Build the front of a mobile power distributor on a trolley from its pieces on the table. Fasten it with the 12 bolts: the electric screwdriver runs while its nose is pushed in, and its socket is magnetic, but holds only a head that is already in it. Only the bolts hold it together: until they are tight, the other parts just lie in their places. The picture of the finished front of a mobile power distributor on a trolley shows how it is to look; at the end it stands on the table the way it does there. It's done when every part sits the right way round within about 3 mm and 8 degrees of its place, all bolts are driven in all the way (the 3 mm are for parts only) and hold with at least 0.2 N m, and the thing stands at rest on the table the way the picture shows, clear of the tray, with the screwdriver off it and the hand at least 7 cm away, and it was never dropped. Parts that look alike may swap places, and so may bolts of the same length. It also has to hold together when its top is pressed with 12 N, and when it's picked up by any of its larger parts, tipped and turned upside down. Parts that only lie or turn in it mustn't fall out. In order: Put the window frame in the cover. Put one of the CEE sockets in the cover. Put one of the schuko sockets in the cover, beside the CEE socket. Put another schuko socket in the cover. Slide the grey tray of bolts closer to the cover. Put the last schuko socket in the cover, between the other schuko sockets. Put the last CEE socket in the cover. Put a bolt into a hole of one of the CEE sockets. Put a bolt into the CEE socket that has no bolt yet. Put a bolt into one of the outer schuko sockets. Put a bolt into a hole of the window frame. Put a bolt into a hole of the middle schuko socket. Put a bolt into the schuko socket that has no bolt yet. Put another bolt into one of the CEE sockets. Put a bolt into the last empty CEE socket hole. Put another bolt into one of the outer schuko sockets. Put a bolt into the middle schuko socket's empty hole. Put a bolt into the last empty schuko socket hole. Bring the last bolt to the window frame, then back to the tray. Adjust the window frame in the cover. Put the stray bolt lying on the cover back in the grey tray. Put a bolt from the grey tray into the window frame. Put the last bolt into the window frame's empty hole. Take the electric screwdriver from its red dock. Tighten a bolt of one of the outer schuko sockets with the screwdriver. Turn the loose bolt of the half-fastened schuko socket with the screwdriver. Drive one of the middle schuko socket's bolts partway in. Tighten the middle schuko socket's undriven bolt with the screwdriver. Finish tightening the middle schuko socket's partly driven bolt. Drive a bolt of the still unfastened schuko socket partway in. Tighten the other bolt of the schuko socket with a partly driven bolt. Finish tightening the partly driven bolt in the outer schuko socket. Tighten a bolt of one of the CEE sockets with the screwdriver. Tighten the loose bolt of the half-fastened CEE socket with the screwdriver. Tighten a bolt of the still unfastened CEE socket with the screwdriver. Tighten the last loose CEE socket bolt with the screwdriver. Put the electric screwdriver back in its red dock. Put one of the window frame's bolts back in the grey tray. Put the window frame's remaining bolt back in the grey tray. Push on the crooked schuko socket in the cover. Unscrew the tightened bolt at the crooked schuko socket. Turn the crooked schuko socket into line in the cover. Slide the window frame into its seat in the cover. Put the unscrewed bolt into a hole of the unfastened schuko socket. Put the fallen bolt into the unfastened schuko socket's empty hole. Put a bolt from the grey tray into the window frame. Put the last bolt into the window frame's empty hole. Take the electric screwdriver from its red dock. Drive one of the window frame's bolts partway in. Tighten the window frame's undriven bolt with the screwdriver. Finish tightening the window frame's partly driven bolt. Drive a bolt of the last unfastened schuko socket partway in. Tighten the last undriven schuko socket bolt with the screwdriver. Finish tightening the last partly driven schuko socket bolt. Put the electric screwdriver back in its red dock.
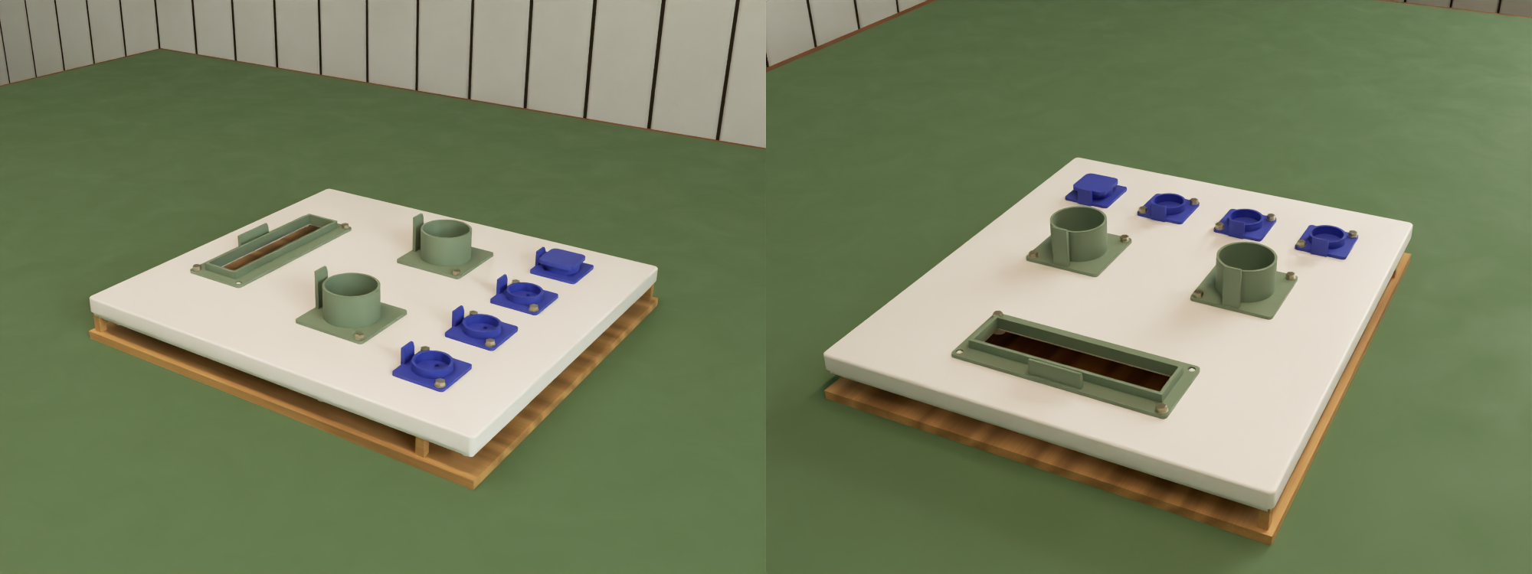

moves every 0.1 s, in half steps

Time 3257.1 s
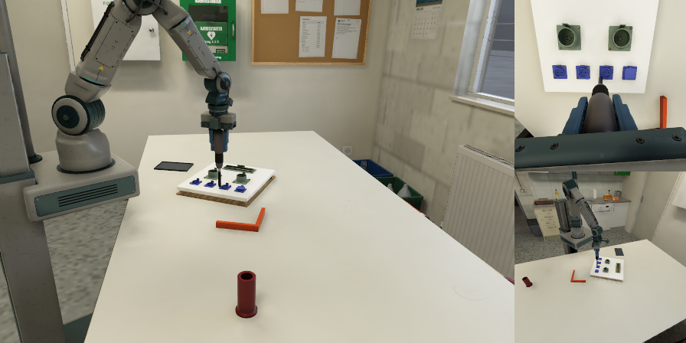C520 R471601569500600501598500480034e425480525

R501500499500442500500
R500500500499458499500
R499500501501480499500
R499500499501496499500
R500500497
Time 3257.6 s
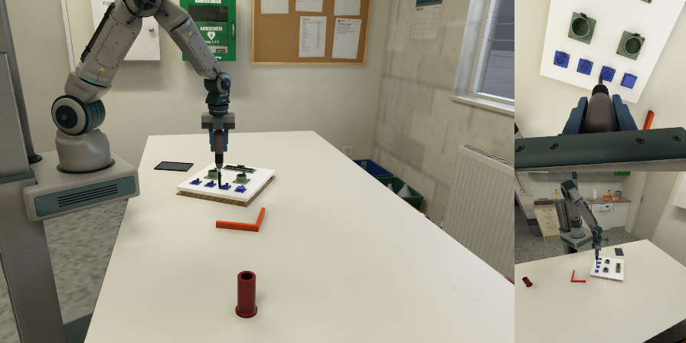C520 R471601569500600501600500504034e427481523

hold
hold
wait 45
R500502500
R500506500
R501508501
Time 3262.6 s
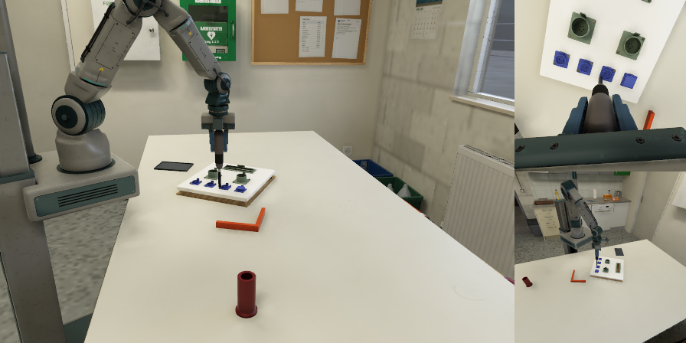C520 R471601569500600501600500504034e427481523

R501508501
hold
R500506500
hold
R500508500
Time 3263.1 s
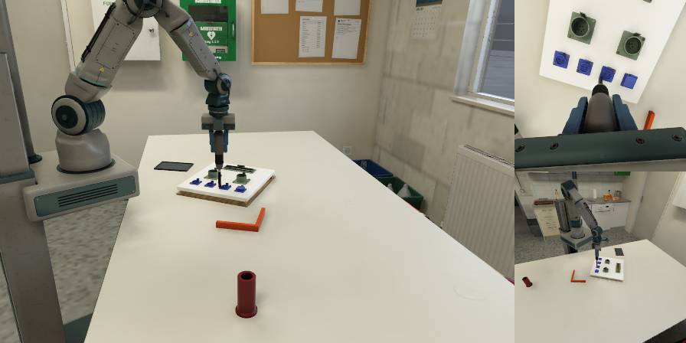C520 R471602569500600501600500504034e427481523

hold
hold
hold
R500508500
hold
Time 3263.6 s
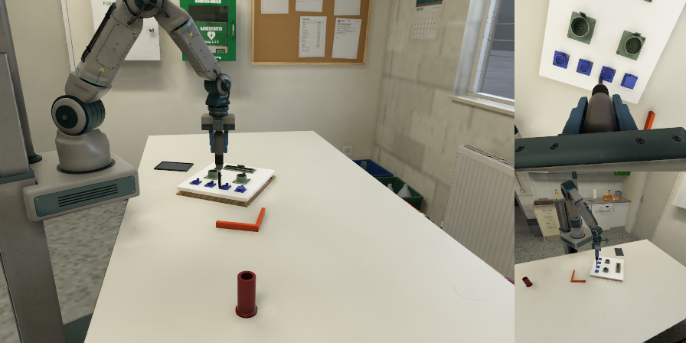C520 R471602569500600501600500504034e427481523

hold
R500508500
hold
hold
R501508501
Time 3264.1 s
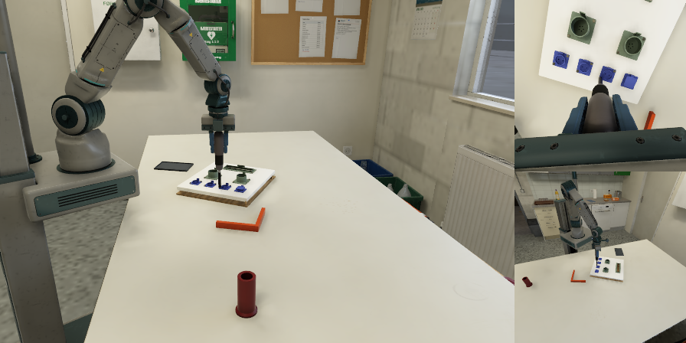C520 R471602569500600501600500504034e427481523

hold
hold
hold
hold
hold
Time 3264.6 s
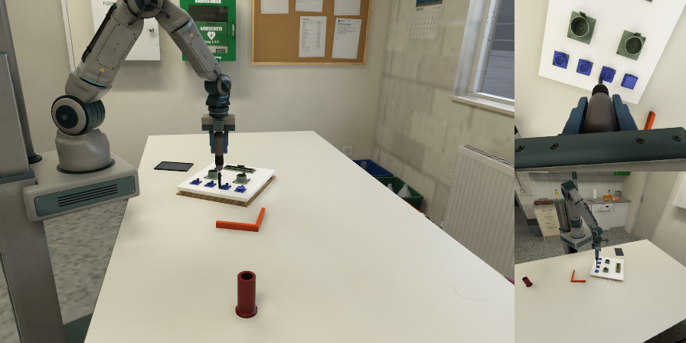C520 R471602569500600501600500504034e428481523

hold
hold
hold
hold
hold
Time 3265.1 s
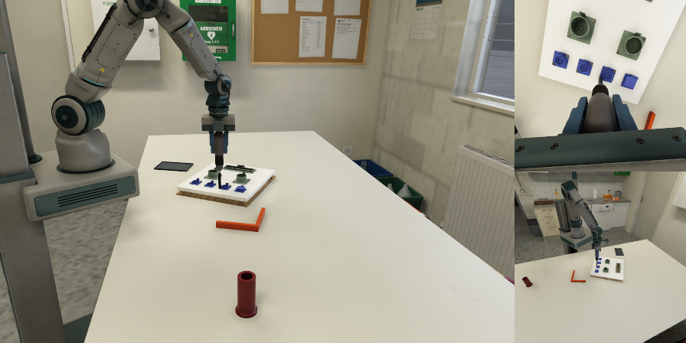C520 R471603569500600501600500504034e428481523

hold
hold
hold
hold
hold
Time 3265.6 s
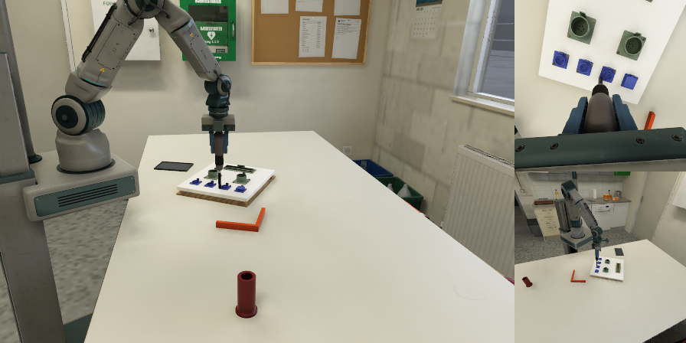C520 R471603569500600501600500504034e428481523

hold
hold
hold
hold
hold
